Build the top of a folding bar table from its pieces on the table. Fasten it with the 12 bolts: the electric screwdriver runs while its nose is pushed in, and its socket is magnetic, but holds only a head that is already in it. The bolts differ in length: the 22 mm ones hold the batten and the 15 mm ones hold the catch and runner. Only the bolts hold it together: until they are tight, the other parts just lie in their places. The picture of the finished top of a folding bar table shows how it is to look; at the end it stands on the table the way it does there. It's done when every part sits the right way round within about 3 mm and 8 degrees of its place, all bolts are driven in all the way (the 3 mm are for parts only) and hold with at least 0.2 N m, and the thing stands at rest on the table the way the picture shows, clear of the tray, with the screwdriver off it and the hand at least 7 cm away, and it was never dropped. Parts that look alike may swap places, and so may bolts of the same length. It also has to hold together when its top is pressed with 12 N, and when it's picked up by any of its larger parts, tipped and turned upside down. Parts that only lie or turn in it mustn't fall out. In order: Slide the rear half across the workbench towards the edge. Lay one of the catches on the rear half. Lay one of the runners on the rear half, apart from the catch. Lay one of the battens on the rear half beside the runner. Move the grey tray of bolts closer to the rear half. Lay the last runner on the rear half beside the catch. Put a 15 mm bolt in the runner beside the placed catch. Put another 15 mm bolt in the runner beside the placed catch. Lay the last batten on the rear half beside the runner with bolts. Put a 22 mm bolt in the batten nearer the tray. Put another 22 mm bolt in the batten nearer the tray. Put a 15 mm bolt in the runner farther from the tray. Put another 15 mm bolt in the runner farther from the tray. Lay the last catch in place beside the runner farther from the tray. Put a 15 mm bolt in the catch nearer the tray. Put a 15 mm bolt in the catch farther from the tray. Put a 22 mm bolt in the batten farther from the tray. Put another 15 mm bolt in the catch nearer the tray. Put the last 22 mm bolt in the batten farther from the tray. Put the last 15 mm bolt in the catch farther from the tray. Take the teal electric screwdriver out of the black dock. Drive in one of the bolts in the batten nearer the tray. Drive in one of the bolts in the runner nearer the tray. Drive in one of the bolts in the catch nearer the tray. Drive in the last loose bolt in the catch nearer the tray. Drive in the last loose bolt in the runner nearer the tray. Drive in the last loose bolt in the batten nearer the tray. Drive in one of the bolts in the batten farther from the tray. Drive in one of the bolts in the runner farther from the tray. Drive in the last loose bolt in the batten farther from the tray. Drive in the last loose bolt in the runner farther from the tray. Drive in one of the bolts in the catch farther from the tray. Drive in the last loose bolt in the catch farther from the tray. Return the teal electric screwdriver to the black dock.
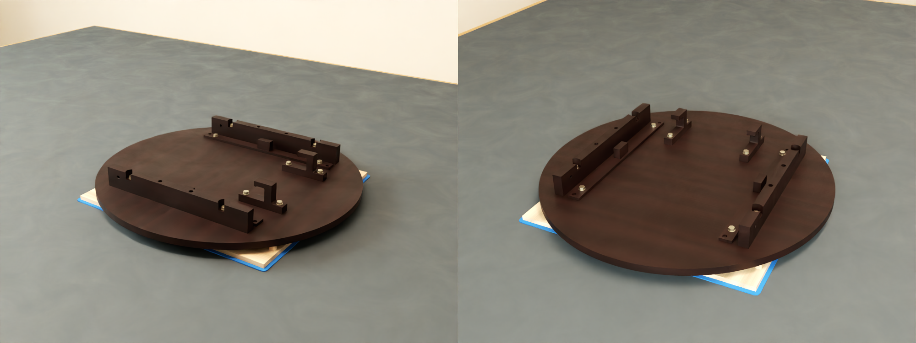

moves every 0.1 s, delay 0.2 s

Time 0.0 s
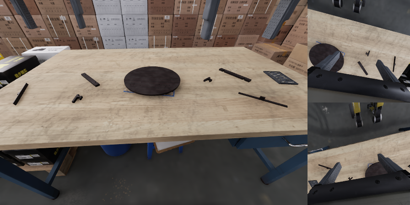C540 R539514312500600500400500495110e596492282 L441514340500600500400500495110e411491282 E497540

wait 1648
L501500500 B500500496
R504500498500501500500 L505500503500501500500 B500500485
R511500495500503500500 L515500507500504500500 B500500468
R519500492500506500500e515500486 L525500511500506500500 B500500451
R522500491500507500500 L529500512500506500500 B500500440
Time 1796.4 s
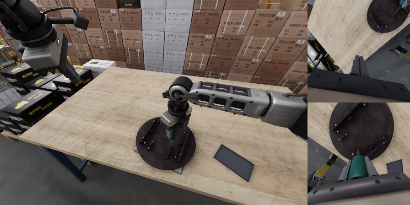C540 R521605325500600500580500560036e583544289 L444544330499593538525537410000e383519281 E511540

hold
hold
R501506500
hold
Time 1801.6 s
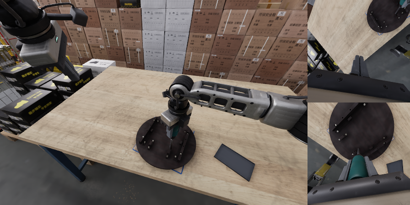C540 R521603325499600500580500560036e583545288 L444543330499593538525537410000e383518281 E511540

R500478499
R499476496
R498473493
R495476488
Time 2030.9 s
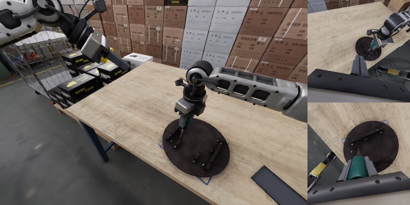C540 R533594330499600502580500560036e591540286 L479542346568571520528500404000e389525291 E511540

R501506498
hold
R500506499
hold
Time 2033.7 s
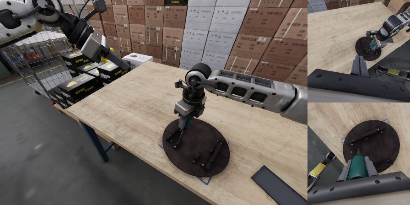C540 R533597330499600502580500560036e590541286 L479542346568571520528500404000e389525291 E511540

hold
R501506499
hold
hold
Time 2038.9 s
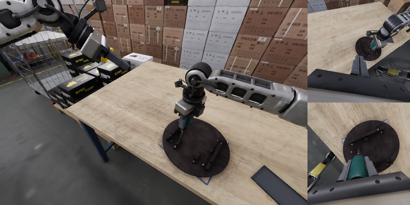C540 R533595330499600502580499560036e590542285 L479542346568571520528500404000e389525291 E511540

R498473496
R494474493
R488482487
R485494484
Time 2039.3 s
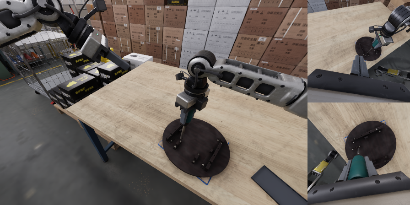C540 R532585328499600501580500560036e590537286 L479542346568571520528500404000e389525291 E511540

R486505487
R490512491500500501500
R495512495
R500508498
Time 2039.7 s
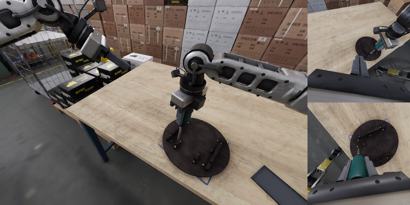C540 R526583323499600501580500560036e589538287 L479542346568571520528500404000e389525291 E511540

R501504500
R500501500
hold
hold
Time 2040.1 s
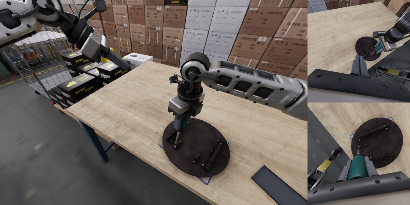C540 R525587322499600501580500560036e589540286 L479542346568571520528500404000e389525291 E511540

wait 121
R500501501
R500504502500500499500
R500508503
R500511503
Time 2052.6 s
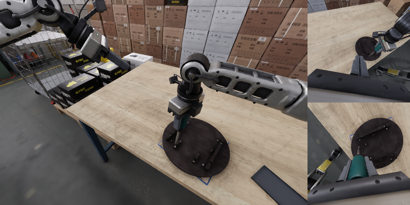C540 R525588322499600501580500560036e589540286 L479542346568571520528500404000e389525291 E511540

R500511501
R500510500
R499507500
R500505501
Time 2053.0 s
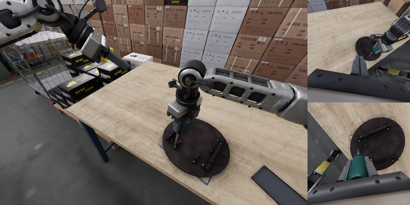C540 R525593323500600501580500560036e588542286 L479542346568571520528500404000e389525291 E511540

R500503500
hold
R500500500500500500500
R501500500
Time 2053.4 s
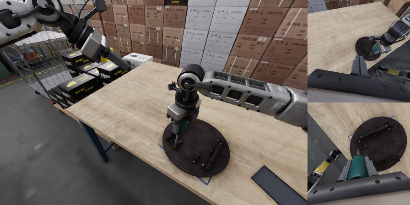C540 R525594323500600501580500560036e588543286 L479542346568571520528500404000e389525291 E511540

hold
hold
hold
hold
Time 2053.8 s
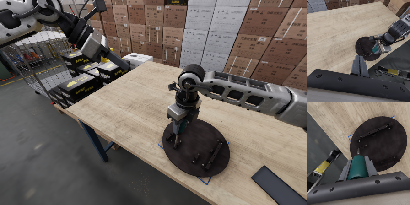C540 R525594323499600501580500560036e588543286 L479542346568571520528500404000e389525291 E511540

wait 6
R500502500
R500504500
R500505500
hold
R500504500
R500505500
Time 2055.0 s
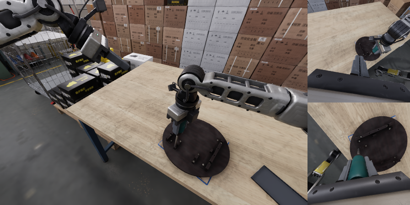C540 R525595323499600501580500560036e588543286 L479542346568571520528500404000e389525291 E511540

hold
R501505500
hold
R500505500
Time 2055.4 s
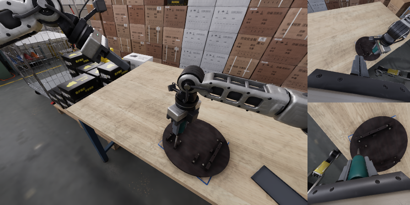C540 R525595323500600501580500560036e588544286 L479542346568571520528500404000e389525291 E511540

R500505500
hold
hold
R501505500
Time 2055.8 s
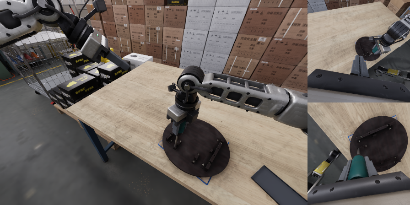C540 R525596323500600501580500561036e588544286 L479542346568571520528500404000e389525291 E511540

hold
R500505500
R500505500
hold
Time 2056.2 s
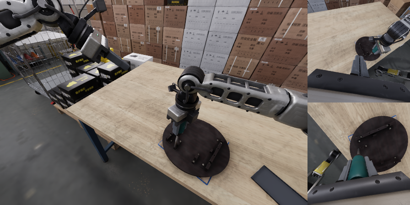C540 R525596323499600501580500560036e588544286 L479542346568571520528500404000e389525291 E511540

hold
R501506500
hold
R500505500
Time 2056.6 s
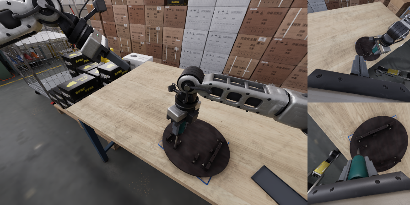C540 R525596323499600501580500561036e588544286 L479542346568571520528500404000e389525291 E511540

R500505500
hold
hold
hold
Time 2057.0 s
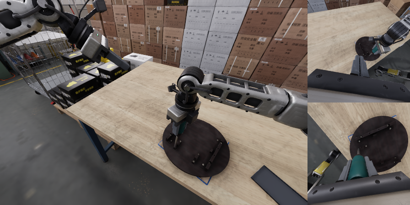C540 R525596323500600501580500561036e588544286 L479542346568571520528500404000e389525291 E511540

R501505500
hold
R500505500
R500505500
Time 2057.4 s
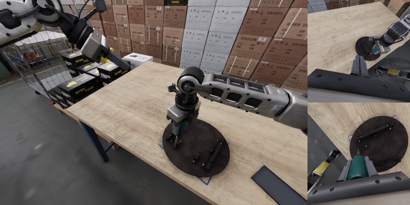C540 R525596323499600501580500561036e588544286 L479542346568571520528500404000e389525291 E511540

hold
hold
hold
R500505500
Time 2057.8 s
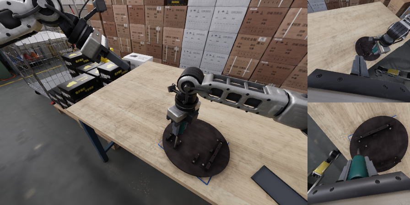C540 R525596323500600501580500561036e588544286 L479542346568571520528500404000e389525291 E511540

hold
R501506500
hold
hold
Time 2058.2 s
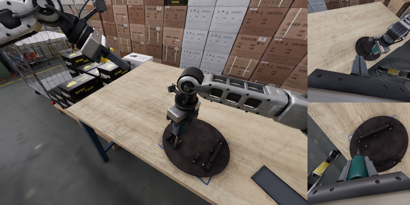C540 R525597323500600501580500561036e588544286 L479542346568571520528500404000e389525291 E511540

hold
hold
hold
R500506500
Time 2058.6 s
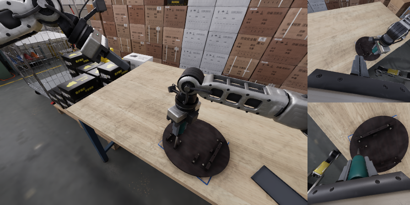C540 R525597323499600501580500561036e588544286 L479542346568571520528500404000e389525291 E511540

hold
hold
hold
hold
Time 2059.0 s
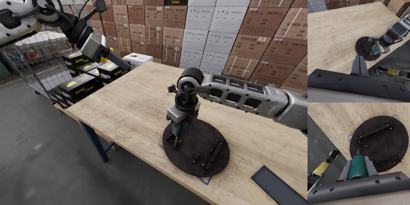C540 R525597323500600501580500561036e588544286 L479542346568571520528500404000e389525291 E511540

hold
R501506500
hold
hold
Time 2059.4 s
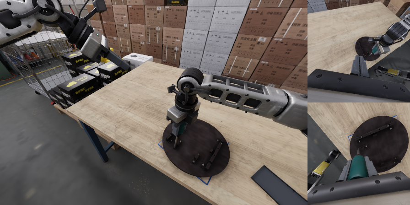C540 R525597323500600501579500561036e588544286 L479542346568571520528500404000e389525291 E511540

hold
hold
hold
hold
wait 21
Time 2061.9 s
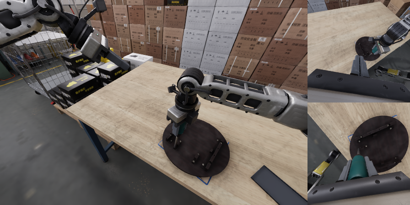C540 R525597323499600501580500561036e588544286 L479542346568571520528500404000e389525291 E511540

hold
hold
hold
hold
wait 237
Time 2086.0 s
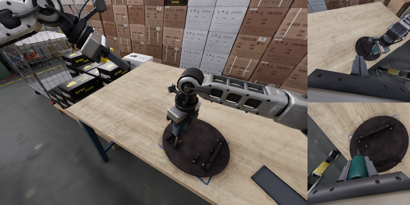C540 R525597323499600501580500560036e588544286 L479542346568571520528500404000e389525291 E511540

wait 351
R500505500
R500504500
R501502500
R501498500
R501493500
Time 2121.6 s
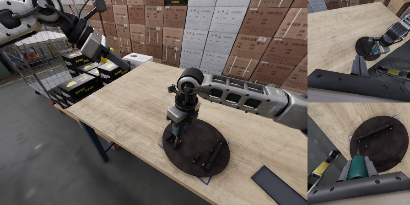C540 R525597323500600501580500560036e588544286 L479542346568571520528500404000e389525291 E511540

R500488500
R499482500
R498480500
R498479500
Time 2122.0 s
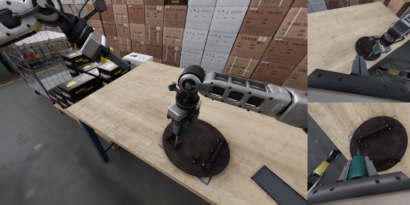C540 R526593323500600500580500560036e588542286 L479542346568571520528500404000e389525291 E511540

R500476498
R502474496
R503477493
R504483489
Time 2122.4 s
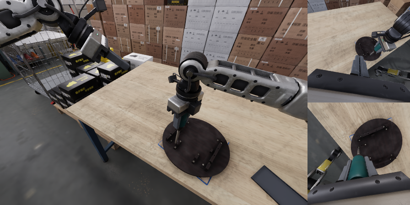C540 R525584322500600501580500560036e588537287 L479542346568571520528500404000e389525291 E511540

R503489490
R502495493
R501499496
hold
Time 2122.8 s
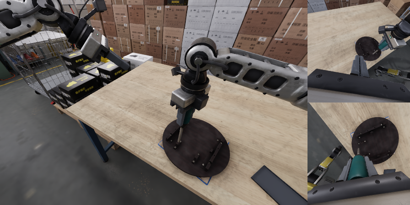C540 R527577318500600501580500561036e590535286 L479542346568571520528500404000e389525291 E511540

hold
hold
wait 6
L501500500 B500500497
R502499499500501500500 L503500500 B500500493
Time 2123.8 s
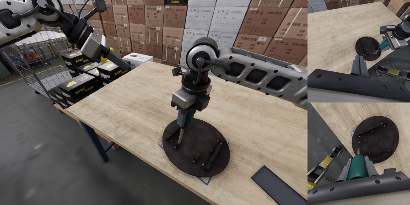C540 R527578318500600501580500560036e591535286 L479542346568571520528500404000e389525291 E511540

R505499498 L506500501500501500500 B500500487
R507499498500502500500 L509500501500502500500 B500500481
R508499498500503500500 L511500501500503500500 B500500476
R509499497500503500500 L512500501500503500500 B500500470
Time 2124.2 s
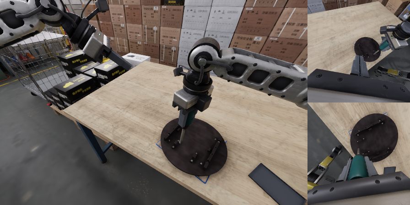C540 R528577317500600501581500559036e592535285 L482542346568571519527500404000e391525292 E511540

R509499497500502500500 L511500501500502500500 B500500465
R509499497500502500500 L511500501500502500500 B500500460
R508499497500503500500 L511500501500502500500 B500500455
R508499497 L511500501500503500500 B500500450
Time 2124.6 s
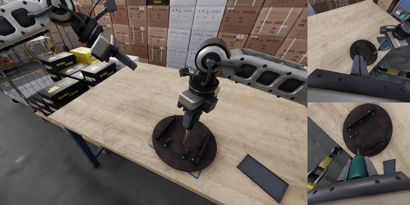C540 R532577316500600501583500556036e595535283 L487542347569571516523500403000e394524296 E511540

R508499497500502500500 L510500501 B500500445
R507499497500502500500 L510500500500502500500 B500500441
R507499497500502500500 L509500500500502500500 B500500437
R507499497500502500500 L508500500500502500500 B500500434
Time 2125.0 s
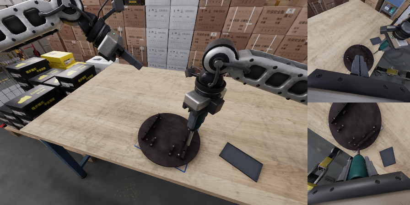C540 R535577315500600501585500553036e598536281 L491542347569571514520500402000e397524299 E511540

R506499497500502500500 L508499500500502500500 B500500430
R505499498500502500500 L507499500 B500500427
R505499498 L507500500501502500500 B500500424
R505499498500501500500 L506500500 B500500421
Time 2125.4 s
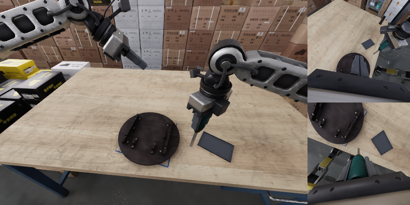C540 R538577314500600501586500550036e601536279 L495542347570571512517500401000e400524301 E511540

R504499498500501500500 L506500500500501500500 B500500419
R504499498500501500500 L505500500 B500500418
R503499498500501500500 L504500499500501500500 B500500416
R502499498 L503500499 B500500415
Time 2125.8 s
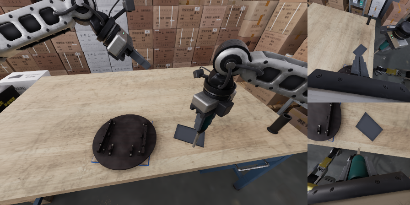C540 R540577313500600501587500549036e602536278 L497542347570571511515500401000e401523302 E511540

R502499499500501500500 L503499500 B500500414
L502499500 B500500414
R501499500 B500500414
B500500415
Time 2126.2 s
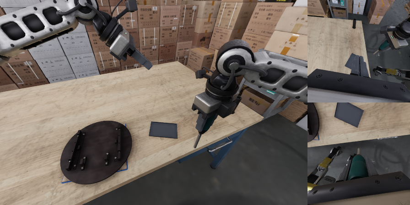C540 R541578312499600501588500548036e603536277 L498542347570571510514500401000e402523303 E511540

B500500415
R499499500 B500500416
R498499500 L499500500 B500500418
R497499500 L497500500 B500500420
